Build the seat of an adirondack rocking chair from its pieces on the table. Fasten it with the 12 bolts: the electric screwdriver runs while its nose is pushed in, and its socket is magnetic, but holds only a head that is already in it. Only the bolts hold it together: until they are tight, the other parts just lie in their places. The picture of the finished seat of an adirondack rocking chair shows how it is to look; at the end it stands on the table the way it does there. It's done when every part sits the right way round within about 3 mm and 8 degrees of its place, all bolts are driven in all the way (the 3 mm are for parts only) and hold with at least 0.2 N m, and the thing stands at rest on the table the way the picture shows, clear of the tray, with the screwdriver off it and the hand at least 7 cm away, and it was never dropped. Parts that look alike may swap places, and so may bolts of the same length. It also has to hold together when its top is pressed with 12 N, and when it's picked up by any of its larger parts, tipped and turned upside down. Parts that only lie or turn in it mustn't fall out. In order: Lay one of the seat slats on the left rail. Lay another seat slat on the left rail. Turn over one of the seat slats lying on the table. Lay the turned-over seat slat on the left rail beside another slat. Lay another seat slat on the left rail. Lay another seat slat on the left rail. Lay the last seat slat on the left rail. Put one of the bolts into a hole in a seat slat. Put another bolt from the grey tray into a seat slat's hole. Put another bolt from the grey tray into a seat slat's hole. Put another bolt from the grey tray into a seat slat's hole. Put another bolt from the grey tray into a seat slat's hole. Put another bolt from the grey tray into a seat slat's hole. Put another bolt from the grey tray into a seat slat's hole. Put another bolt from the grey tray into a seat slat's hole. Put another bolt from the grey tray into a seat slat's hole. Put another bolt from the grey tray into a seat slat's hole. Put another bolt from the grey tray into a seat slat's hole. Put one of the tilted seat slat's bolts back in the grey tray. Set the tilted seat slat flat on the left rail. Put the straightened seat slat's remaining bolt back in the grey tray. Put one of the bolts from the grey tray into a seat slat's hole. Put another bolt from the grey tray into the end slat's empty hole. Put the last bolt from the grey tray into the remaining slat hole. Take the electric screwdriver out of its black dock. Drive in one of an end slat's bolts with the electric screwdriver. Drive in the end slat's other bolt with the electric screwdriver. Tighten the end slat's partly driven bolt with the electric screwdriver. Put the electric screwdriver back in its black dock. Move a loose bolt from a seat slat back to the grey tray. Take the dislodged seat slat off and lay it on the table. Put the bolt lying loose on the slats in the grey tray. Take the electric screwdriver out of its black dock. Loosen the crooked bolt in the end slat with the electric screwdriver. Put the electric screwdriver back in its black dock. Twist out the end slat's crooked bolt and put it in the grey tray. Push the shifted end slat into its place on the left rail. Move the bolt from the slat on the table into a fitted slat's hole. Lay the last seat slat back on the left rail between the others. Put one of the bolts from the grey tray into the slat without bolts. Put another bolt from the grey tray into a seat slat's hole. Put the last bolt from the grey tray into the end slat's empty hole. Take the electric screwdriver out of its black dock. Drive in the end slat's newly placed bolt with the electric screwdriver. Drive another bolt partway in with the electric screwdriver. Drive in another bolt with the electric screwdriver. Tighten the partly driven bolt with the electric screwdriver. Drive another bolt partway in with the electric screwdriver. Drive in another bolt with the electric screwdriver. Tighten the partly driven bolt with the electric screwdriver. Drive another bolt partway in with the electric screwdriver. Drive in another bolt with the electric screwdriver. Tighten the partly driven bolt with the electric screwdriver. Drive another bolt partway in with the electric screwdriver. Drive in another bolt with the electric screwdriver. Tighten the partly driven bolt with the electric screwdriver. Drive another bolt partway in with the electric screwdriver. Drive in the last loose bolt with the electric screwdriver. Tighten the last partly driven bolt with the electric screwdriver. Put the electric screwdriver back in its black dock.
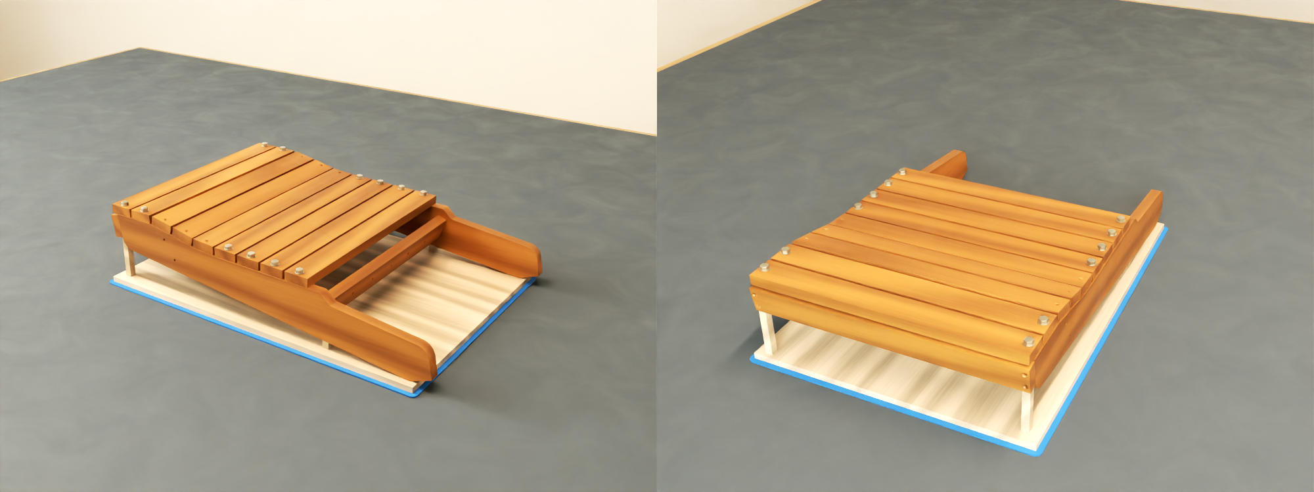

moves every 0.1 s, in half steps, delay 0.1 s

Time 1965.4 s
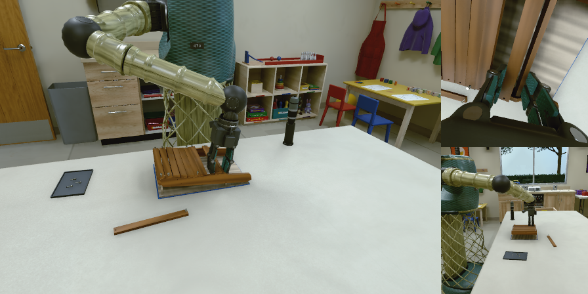C526 R500614450482598495594518528039e398517471

hold
hold
hold
hold
hold
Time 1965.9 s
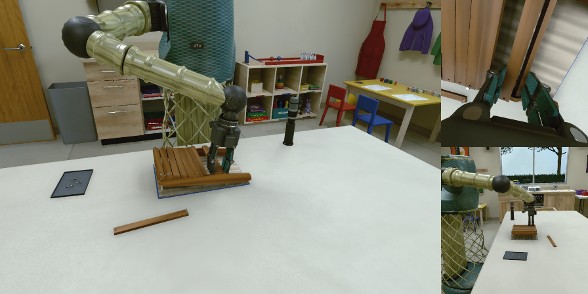C526 R500614450482598495594518528039e398517471

hold
hold
hold
hold
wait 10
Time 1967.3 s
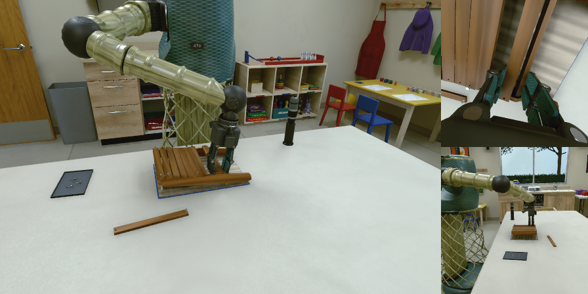C526 R500614450482598495594518528039e398517471

hold
hold
hold
hold
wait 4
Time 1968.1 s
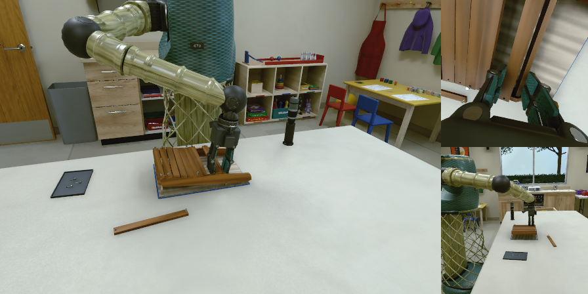C526 R500614450483598495594518528039e398517471

hold
hold
hold
hold
hold
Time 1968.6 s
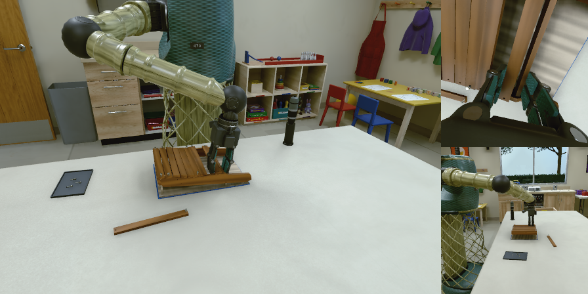C526 R500614450483598495594518528039e398517471

hold
hold
hold
hold
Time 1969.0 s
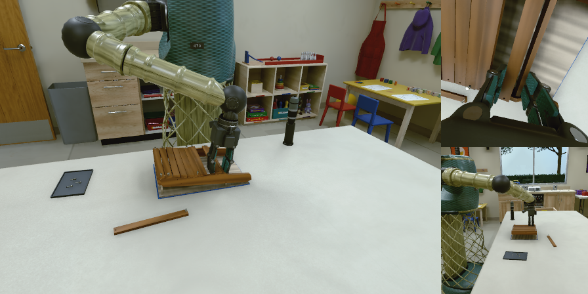C526 R500614450483598495594518528039e398517471

hold
hold
hold
hold
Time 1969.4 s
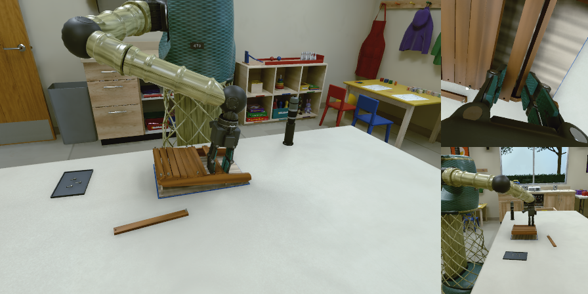C526 R500614450483598495594518528039e398517471

hold
hold
hold
hold
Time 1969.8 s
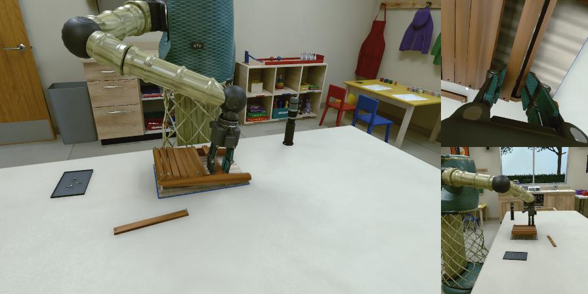C526 R500614450483598495594518528039e398517471

hold
hold
hold
hold
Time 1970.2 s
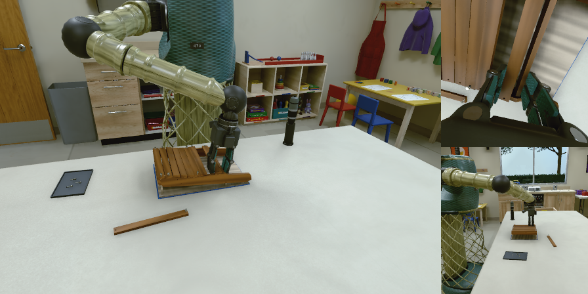C526 R500614450483598495594518528039e398517471

hold
hold
hold
hold
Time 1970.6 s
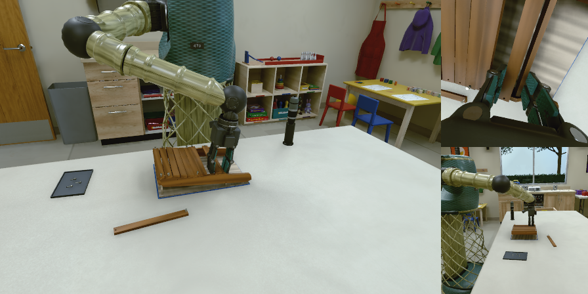C526 R500614450483598495594518528039e398517471

hold
hold
hold
hold
hold
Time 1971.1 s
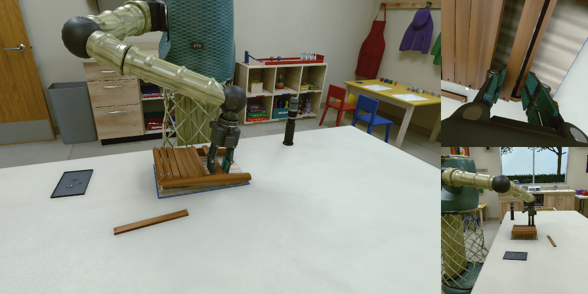C526 R500614450483598495594518528039e398517471

hold
hold
hold
hold
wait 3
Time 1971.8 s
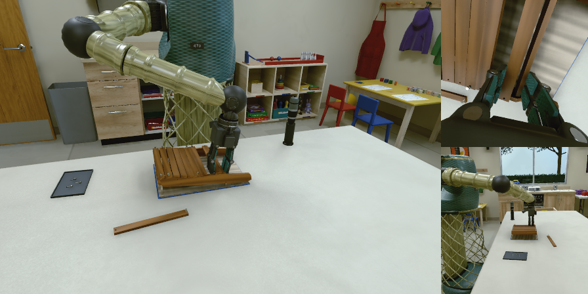C526 R500614450483598495594518528039e398517471

hold
hold
hold
hold
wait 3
